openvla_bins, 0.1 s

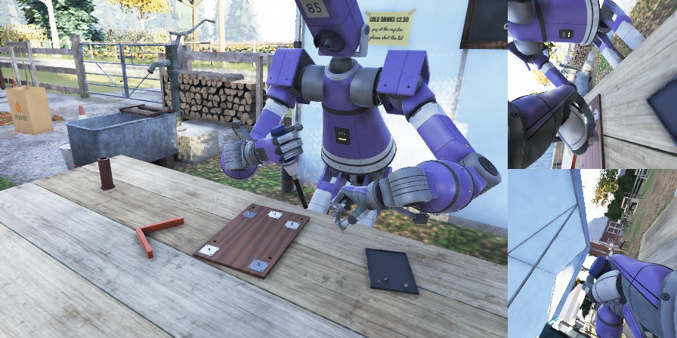R 124 -86 799, 92 -36 -14, -4 28 -96, 0, tips 35 64 103, 20 38 68, 5 37 67, -9 34 62. L 196 135 854, -62 71 33, 3 45 -89, 0, tips 18 -41 106, 19 -54 107, 7 -44 64, -10 -43 57. Base. Camera 498, 0 -94 -35

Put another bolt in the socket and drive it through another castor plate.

134 130 125 126 128 126 0 128 128 128 128 128 128 128 128 128 128 128 128 129 128 125 122 133 150 1 128 128 128 128 128 128 128 128 128 128 128 128 128 128 128
